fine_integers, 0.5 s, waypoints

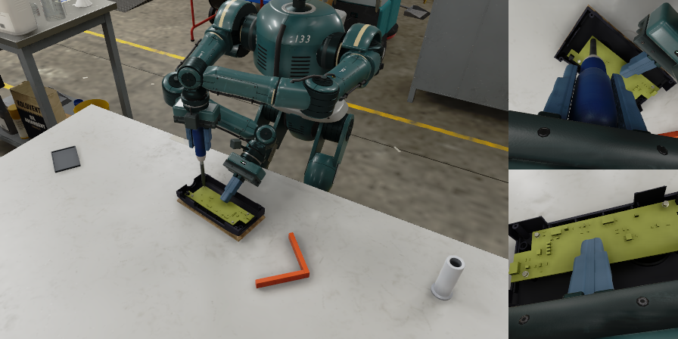R 493 29 44, 83 -14 -53, -17 -99 0, 0. L 476 -57 187, 0 -1 -100, -26 96 -1, 34. Base. Camera 1180 531 854, -66 -39 -64, -51 86 0
49286,2887,4400,26735,-2219,14742,0,47598,-5741,18663,4151,-31104,102,3446,0,0,0

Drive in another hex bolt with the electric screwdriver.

49255,2832,4093,26793,-2200,14606,31,47618,-5804,17815,4151,-31102,103,17,0,-2,0
